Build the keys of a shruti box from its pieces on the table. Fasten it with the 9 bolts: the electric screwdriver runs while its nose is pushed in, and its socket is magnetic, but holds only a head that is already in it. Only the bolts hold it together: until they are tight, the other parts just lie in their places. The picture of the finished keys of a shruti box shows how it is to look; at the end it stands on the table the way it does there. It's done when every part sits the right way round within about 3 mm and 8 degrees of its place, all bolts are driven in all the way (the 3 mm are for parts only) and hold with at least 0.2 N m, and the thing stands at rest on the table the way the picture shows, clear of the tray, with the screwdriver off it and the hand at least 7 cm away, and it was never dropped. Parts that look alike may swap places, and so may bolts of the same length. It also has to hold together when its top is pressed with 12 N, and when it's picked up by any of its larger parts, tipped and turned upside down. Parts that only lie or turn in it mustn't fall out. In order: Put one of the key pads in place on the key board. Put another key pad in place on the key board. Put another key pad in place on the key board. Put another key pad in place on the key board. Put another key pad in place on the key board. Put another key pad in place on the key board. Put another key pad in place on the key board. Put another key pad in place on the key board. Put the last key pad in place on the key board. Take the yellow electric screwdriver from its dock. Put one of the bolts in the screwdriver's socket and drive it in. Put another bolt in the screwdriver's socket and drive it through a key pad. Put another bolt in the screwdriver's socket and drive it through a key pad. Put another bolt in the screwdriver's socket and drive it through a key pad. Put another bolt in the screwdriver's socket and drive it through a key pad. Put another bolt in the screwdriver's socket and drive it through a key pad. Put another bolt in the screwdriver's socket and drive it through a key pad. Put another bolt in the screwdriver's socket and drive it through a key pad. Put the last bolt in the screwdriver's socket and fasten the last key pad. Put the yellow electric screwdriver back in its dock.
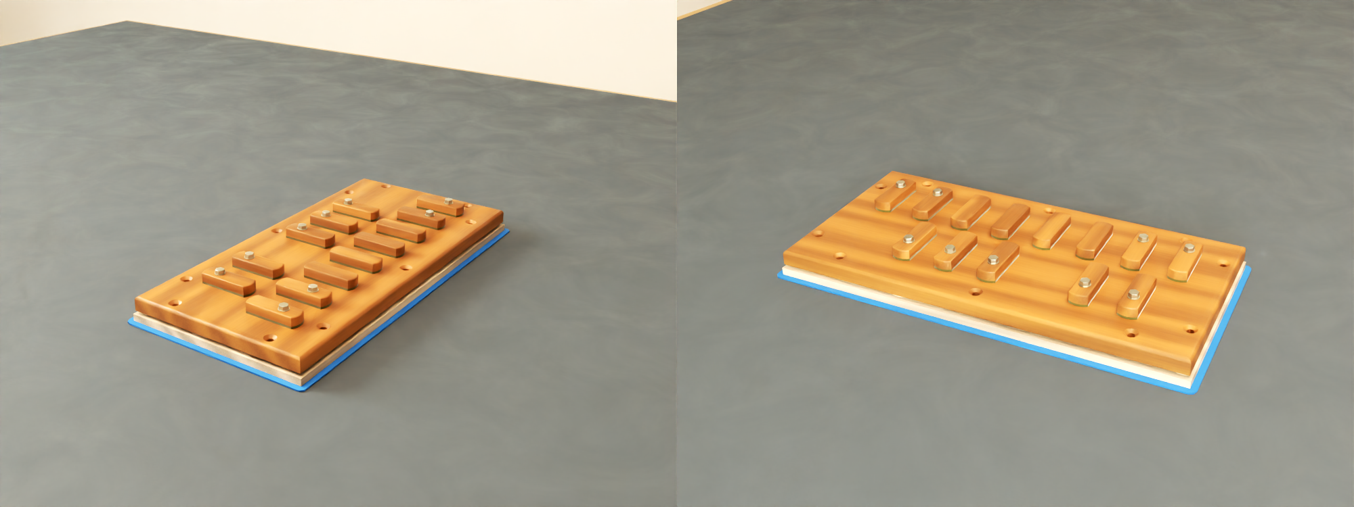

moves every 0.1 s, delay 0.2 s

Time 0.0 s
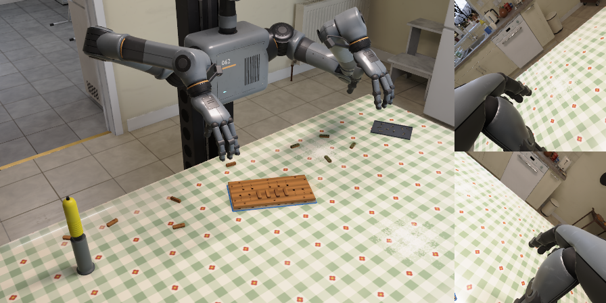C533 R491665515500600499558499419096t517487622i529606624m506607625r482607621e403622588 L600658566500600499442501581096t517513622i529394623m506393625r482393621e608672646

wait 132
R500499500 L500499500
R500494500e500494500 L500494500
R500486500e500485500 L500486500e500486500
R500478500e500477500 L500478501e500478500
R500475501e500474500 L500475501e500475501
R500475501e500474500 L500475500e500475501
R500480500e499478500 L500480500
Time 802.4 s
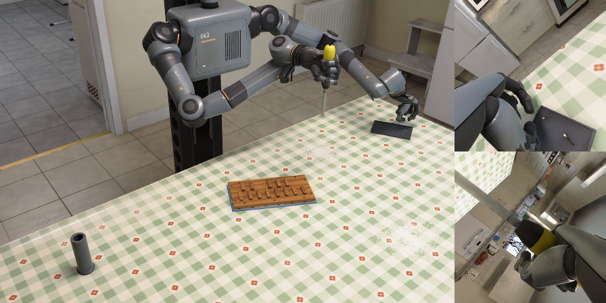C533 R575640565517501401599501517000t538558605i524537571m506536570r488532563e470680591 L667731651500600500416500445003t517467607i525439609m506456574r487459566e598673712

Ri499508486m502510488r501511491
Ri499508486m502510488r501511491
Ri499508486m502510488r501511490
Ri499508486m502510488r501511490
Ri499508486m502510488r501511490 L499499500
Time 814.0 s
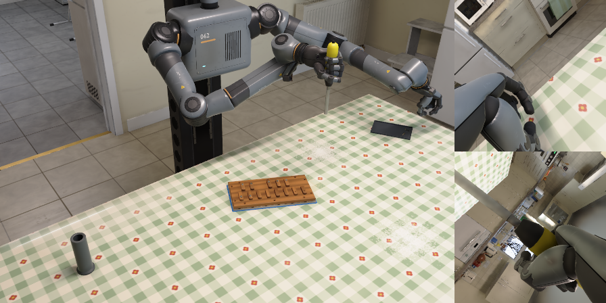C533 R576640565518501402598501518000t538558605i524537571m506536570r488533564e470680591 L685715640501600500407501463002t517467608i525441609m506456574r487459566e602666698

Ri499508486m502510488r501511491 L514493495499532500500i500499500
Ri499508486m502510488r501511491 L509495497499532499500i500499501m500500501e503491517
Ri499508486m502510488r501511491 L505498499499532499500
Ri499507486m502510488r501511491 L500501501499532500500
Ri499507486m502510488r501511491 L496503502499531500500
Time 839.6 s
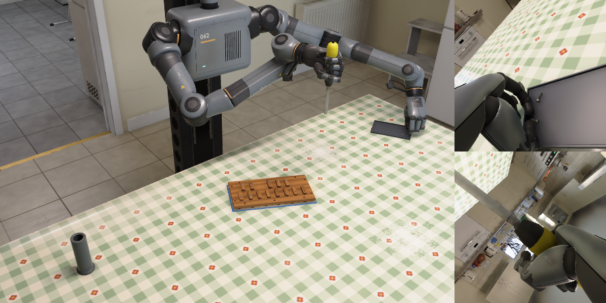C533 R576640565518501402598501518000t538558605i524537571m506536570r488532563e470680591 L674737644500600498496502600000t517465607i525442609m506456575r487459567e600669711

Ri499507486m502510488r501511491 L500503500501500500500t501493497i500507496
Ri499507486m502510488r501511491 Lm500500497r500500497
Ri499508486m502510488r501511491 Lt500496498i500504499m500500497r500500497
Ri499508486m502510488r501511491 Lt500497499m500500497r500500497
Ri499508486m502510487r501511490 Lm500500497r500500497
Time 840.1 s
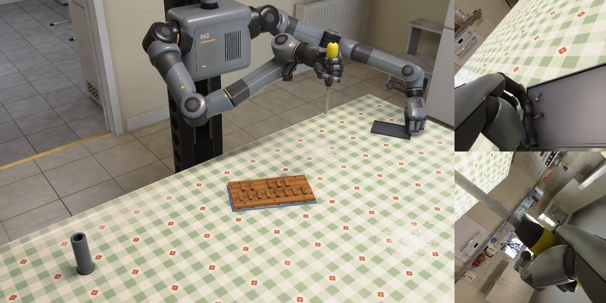C533 R576640565518501402598501518000t538558605i524537571m506536570r488533564e470680591 L674738644500600499497501600000t518459605i524448606m506456571r487459563e600669711

Ri499507486m502510487r501511490 Lt501496499i500503499m500500497r500500497
Ri499507486m502510487r501511490 Li500504499m500500497
Ri499508486m502510488r501511491 Lm500500497r500499497
Ri499508486m502510488r501511491 L500499500t501495499m500500497
Ri499508486m502510488r501511491 L499498501i500504498
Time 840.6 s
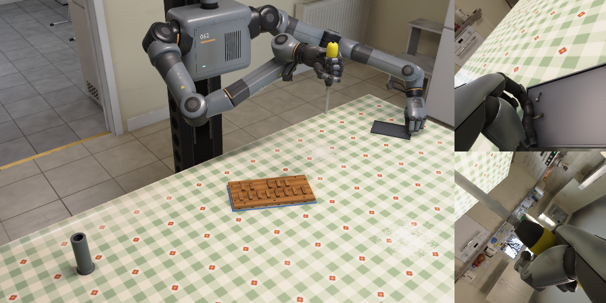C533 R576640565518501402598501518000t538558605i524537571m506536570r488532563e470680591 L674738644500600499496501600000t518459606i524449607m506456566r487459559e600669710

Ri499508486m502510488r501511491 L499496501m500499498r500499499
Ri499508486m502510488r501511491 L499493501t501495498i500505498r500499499
Ri499507486m502510488r501511491 L499491500i500505497r500499499
Ri499507486m502510488r501511491 L499500500t501494497
Ri499508486m502510488r501511490 Li500506497
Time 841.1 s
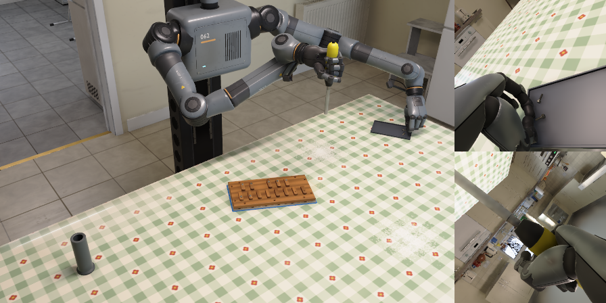C533 R576640565518501402598501518000t538558605i524537571m506536570r488533564e470680591 L674735644500600499496501600000t518458606i524449608m506455563r486457557e600668712

Ri499508486m502510488r501511490 L500503500
Ri499508486m502510487r501511490
Ri499508486m502510488r501511491
Ri499508486m502510488r501511491
Ri499508486m502510488r501511491
Ri499507486m502510487r501511491 L499495500
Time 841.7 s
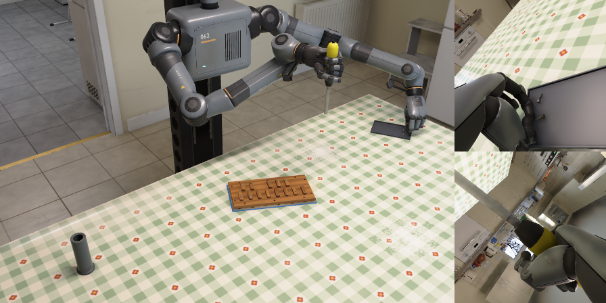C533 R576640565518501402598501518000t538558605i524537571m506536570r488533564e470680591 L674736644500600499496501600000t517458606i524449608m506455563r486457556e600669712

Ri499507486m502510487r501511491 L498489500
Ri499508486m502510487r501511491 L499486500
Ri499508486m502510488r501511491 L499488500
Ri499508486m502510488r501511490 L500492500
Ri499507486m502510488r501511490
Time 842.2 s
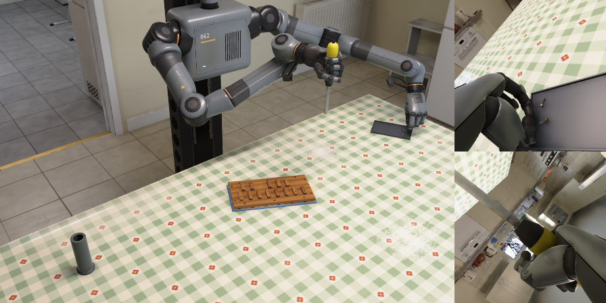C533 R576640565518501402598501518000t538558605i524537571m506536570r488533564e470680591 L673732644500600499496501600000t517458606i524449608m506455563r486457556e600667714

Ri499507486m502510487r501511490
Ri499508486m502510488r501511491
Ri499508486m502510488r501511491
Ri499508486m502510488r501511491
Ri499508486m502510488r501511491
Ri499507486m502510487r501511491
Ri499507486m502510487r501511491
Ri499508486m502510488r501511490
Ri499508486m502510488r501511490
Ri499508486m502510488r501511491
Ri499508486m502510488r501511491
Ri499508486m503510488r501511491
Ri499507486m503510487r501511491
Ri499507486m503510487r501511491
Ri499508486m503510487r501511491
Ri499508486m503510488r501511490 Lt501497498i500502498m500501502r500501502
Ri499508486m503510488r501511490 Lt500504500i500496500m500500506r500502506
Ri499507486m503510488r501511490 Lt500509501i501491501m500501510r500501507
Ri499508486m503510488r501511491 Lr500500507
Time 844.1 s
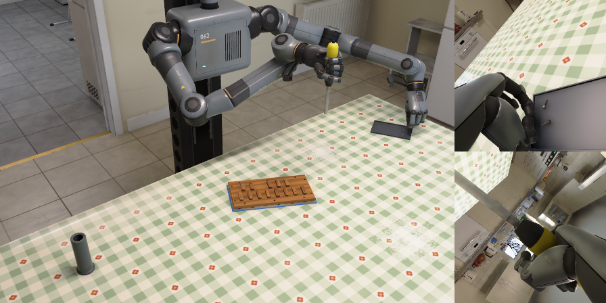C533 R576640565518501402598501518000t538558605i524537571m506536570r488532563e470680591 L673731644499600499496501600000t517459606i524448608m506456565r487458558e600667714

Ri499508486m503510488r501511491 Lt500506501m500500506r500501505
Ri499508486m503510488r501511491 Lm500500503
Ri499508486m503510487r501511491 Lr500501502
Ri499507486m503510487r501511491
Ri499507486m503510488r501511491
Ri499508486m503510488r501511491
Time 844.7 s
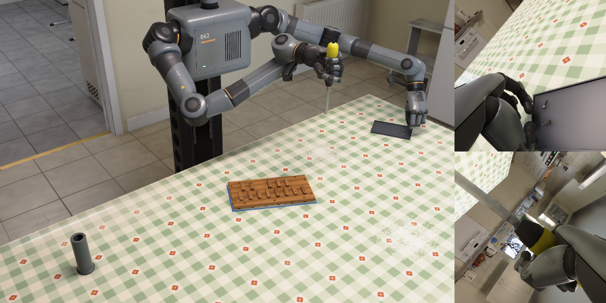C533 R576640565518501402598501518000t538558605i524537571m506536570r488533564e470680591 L674731644499600499496501600002t517467607i525440609m506456575r487460567e600667714

Ri499508486m503510488r501511490
Ri499508486m503510487r501511490
Ri499507486m503510487r501511490
Ri499508486m503510488r501511491
Ri499508486m503510488r501511491
Ri499508486m503510488r501511491
Ri499508486m503510488r501511491
Ri499508486m503510488r501511491
Ri499508486m503510488r501511491
Ri499507486m503510487r501511491
Ri499507486m503510487r501511490
Ri499508486m503510487r501511490
Ri499508486m503510488r501511490
Ri499508486m503510488r501511491
Ri499508486m503510488r501511491
Ri499508486m503510488r501511491
Ri499508486m503510488r501511491
Ri499508486m503510488r501511491
Ri499508486m503510488r501511491
Ri499507486m503510488r501511491
Ri499507486m503510488r501511491
Ri499508486m503510487r501511490
Ri499508486m503510487r501511490
Ri499508486m503510487r501511490
Ri499508486m503510488r501511491
Ri499508486m503510488r501511491
Ri499508486m503510488r501511491
Ri499508486m503510488r501511491
Ri499508486m503510488r501511491
Ri499508486m503510488r501511491
Ri499507486m503510488r501511491
Ri499507486m503510488r501511490
Ri499508486m503510487r501511490
Ri499508486m503510487r501511490
Ri499508486m503510488r501511491
Ri499508486m503510488r501511491
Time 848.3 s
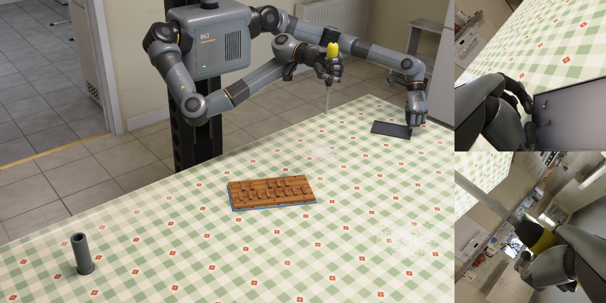C533 R576640565518501402598501518000t538558605i524537571m506536570r488533564e470680591 L673731644499600499496501600002t517467607i525440609m506456575r487460567e600667714

Ri499508486m503510488r501511491
Ri499508486m503510488r501511491
Ri499508486m503510488r501511491
Ri499507486m503510488r501511491
Ri499507486m503510488r501511491 L499499500500499500500
Ri499508486m503510487r501511491 L498495500500494500500
Ri499508486m503510487r501511490 L497490501500488500500
Ri499508486m503510487r501511490 L495491501500480500500
Ri499507486m503510488r501511490 L494496500500474499500
Ri499508486m503510488r501511491 L494499499500471500500
Ri499508486m503510488r501511491 L495499498499471500500t500501500i500499500
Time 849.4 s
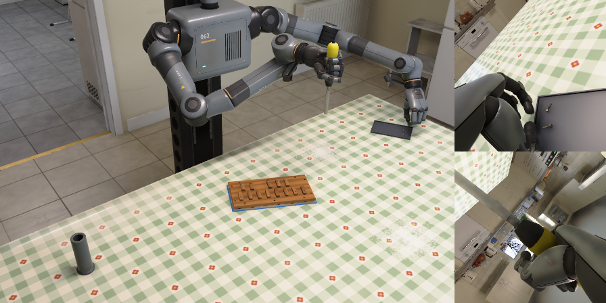C533 R576640565518501402598501518000t538558605i524537571m506536570r488532563e470680591 L672728645500600499474501596002t517467607i525440609m506456575r487460567e599664724

Ri499508486m503510488r501511491 L495500498499471500500
Ri499508486m503510488r501511491 L494500498499470500500
Ri499508486m503510488r501511491 L494500499499470500500
Ri499507486m503510488r501511491 L495500499500470499500
Ri499507486m503510488r501511491 L496500499500470499500
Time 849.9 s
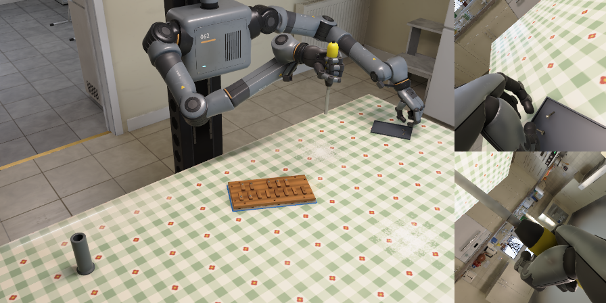C533 R576640565518501402598501518000t538558605i524537571m506536570r488533564e470680591 L668728644500600499427501569004t517468607i525439609m506456575r487460567e596664731

Ri499508486m503510487r501511490 L496502499500471500500
Ri499508486m503510487r501511490 L496508499500479500500
Ri499508486m503510487r501511490 L496514498500487499500
Ri499508486m503510488r501511491 L497512500500494500500
Ri499508486m503510488r501511491 L499504500500498500500
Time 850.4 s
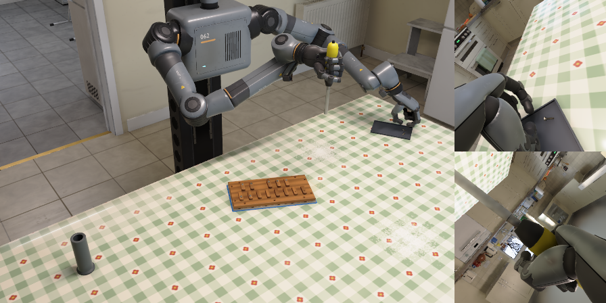C533 R576640565518501402598501518000t538558605i524537571m506536570r488532563e470680591 L665730644501600499404501529004t517468607i525439609m506456575r487460567e594672727

Ri499508486m503510488r501511491
Ri499508486m503510488r501511491
Ri499508486m503510488r501511491
Ri499508486m503510488r501511491
Ri499507486m503510488r501511491
Ri499507486m503510488r501511491
Ri499508486m503510487r501511490
Ri499508486m503510487r501511490
Ri499508486m503510487r501511490
Ri499508486m503510488r501511491
Ri499508486m503510488r501511491
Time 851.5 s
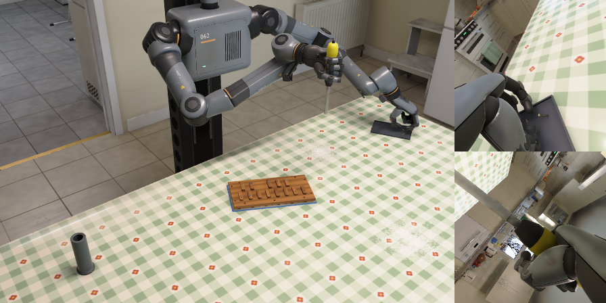C533 R576640565518501402598501518000t538558605i524537571m506536570r488532563e470680591 L665733644501600499403502525004t517468607i525439609m506456575r487460567e594673726

Ri499508486m503510488r501511491
Ri499508486m503510488r501511491
Ri499508486m503510488r501511491
Ri499508486m503510488r501511491
Ri499507486m503510488r501511491
Ri499507486m503510488r501511491
Ri499508486m503510487r501511490
Ri499508486m503510487r501511490
Ri499508486m503510488r501511490
Ri499508486m503510488r501511491
Ri499508486m503510488r501511491
Ri499508486m503510488r501511491
Ri499508486m503510488r501511491
Ri499508486m503510488r501511491
Ri499507486m503510488r501511491 L500501499
Ri499507486m503510487r501511491 L502502497
Ri499508486m503510487r501511490 L502502497
Ri499508486m503510487r501511490 L502502497
Ri499508486m503510488r501511490 L502503497
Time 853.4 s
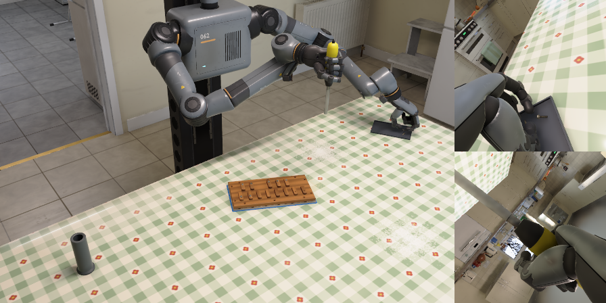C533 R576640565518501402598501518000t538558605i524537571m506536570r488533564e470680591 L665733643501600499403502525004t517468607i525439609m506456575r487460567e594674725

Ri499508486m503510488r501511491 L502503497
Ri499508486m503510488r501511491 L501504498
Ri499508486m503510488r501511491 L501504499
Ri499508486m503510488r501511491 L500504500
Ri499508486m503510488r501511491 L500504500
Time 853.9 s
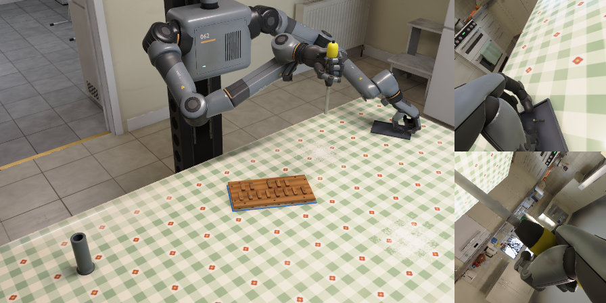C533 R576640565518501402598501518000t538558605i524537571m506536570r488532564e470680591 L666735641501600499403502525004t517468607i525439609m506456575r487460567e594675723

Ri499507486m503510488r501511491 L499505501
Ri499507486m503510488r501511491 L499504500
Ri499508486m503510487r501511491 L500499500
Ri499508486m503510487r501511490 L500499500i500500501
Ri499508486m503510487r501511490
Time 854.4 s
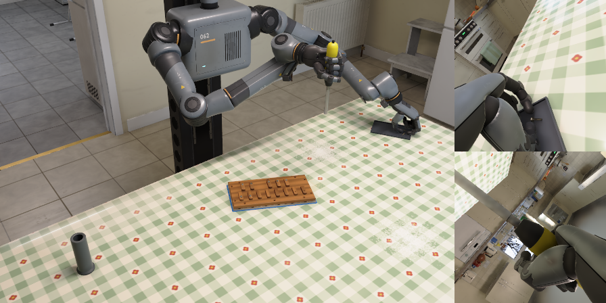C533 R576640565518501402598501518000t538558605i524537571m506536570r488533564e470680591 L666737642502600499403502525004t517468607i525440608m506456575r487460567e594676723

Ri499507486m503510488r501511490
Ri499508486m503510488r501511491
Ri499508486m503510488r501511491
Ri499508486m503510488r501511491
Ri499508486m503510488r501511491 L499500501500499500500
Ri499508486m503510488r501511491 L497500502500493500500
Ri499508486m503510488r501511491 L495499503500486500500
Ri499507486m503510488r501511491 L494499502500482500500
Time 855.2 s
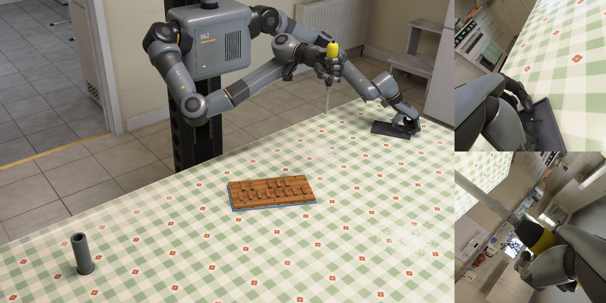C533 R576640565518501402598501518000t538558605i524537571m506536570r488533564e470680591 L666737642502600499403502523004t517468607i525440609m506456575r487460567e594677722

Ri499507486m503510487r501511491 L494499502500480500500
Ri499508486m503510487r501511490 L494499502500480500500
Ri499508486m503510487r501511490 L495500502500481500500
Ri499508486m503510488r501511490 L495500501501481500500
Ri499508486m503510488r501511491 L494500501501481500500
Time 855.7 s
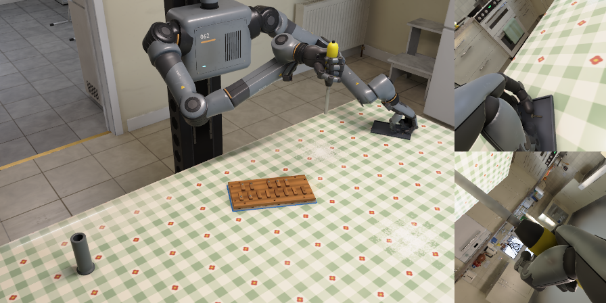C533 R576640565518501402598501518000t538558605i524537571m506536570r488532564e470680591 L663736643502600499401501489004t517468607i525440609m506456575r487460567e592682717

Ri499508486m503510488r501511491 L495499500500487500500
Ri499508486m503510488r501511491
Ri499508486m503510488r501511491 L499497500
Ri499508486m503510488r501511491 L500493500
Ri499507486m503510488r501511491 L500490500e504494501
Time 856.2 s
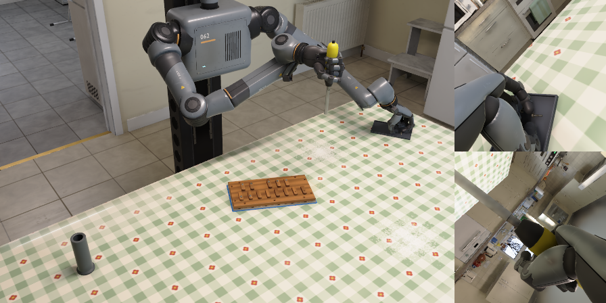C533 R576640565518501402598501518000t538558605i524537571m506536570r488533564e470680591 L660736643502600500406501467004t517468607i525440609m506456575r487460567e592684713

Ri499507486m503510488r501511491 L500489500
Ri499508486m503510487r501511491 L500491500
Ri499508486m503510487r501511490
Ri499508486m503510487r501511490
Ri499507486m503510488r501511490
